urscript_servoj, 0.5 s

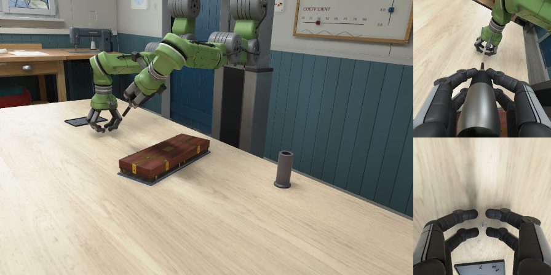R joints -17 2 63 28 35 -114 55, 542 -69 14, 0 -5 -100, 100 0 0, 11, tips 18 -14 130, 18 13 130, -18 14 131, -18 -14 131. L joints 21 5 81 11 107 -143 69, 542 185 190, 1 -78 -63, -93 -24 28, 12, tips 19 13 145, 18 -15 145, -18 -12 144, -18 11 144. Torso joints 668. Base. Camera 1059 1119 423, -62 -71 -32, -76 64 5
servoj([-0.2981, 0.0364, 1.0992, 0.4814, 0.6050, -1.9920, 0.9565]) # right
rq_move(232) # right
set_thumb([0.018, -0.014, 0.130]) # right
set_index([0.018, 0.013, 0.130]) # right
set_middle([-0.018, 0.014, 0.131]) # right
set_ring([-0.018, -0.014, 0.131]) # right
servoj([0.3742, 0.0788, 1.4193, 0.1925, 1.8619, -2.5007, 1.2073]) # left
rq_move(230) # left
set_thumb([0.019, 0.013, 0.145]) # left
set_index([0.018, -0.015, 0.145]) # left
set_middle([-0.018, -0.012, 0.144]) # left
set_ring([-0.018, 0.011, 0.144]) # left
set_torso([0.668])
set_base([0.000, 0.000, 0.0000])

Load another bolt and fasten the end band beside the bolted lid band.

servoj([-0.2968, 0.0406, 1.0798, 0.4821, 0.5936, -1.9704, 0.9445]) # right
rq_move(234) # right
set_middle([-0.018, 0.013, 0.131]) # right
set_ring([-0.018, -0.013, 0.130]) # right
servoj([0.3744, 0.0781, 1.4226, 0.1918, 1.8629, -2.5024, 1.2094]) # left
rq_move(254) # left
set_thumb([0.016, -0.005, 0.135]) # left
set_index([0.027, 0.011, 0.133]) # left
set_middle([-0.009, 0.011, 0.132]) # left
set_ring([-0.009, -0.012, 0.132]) # left
set_base([0.000, 0.000, -0.0001])
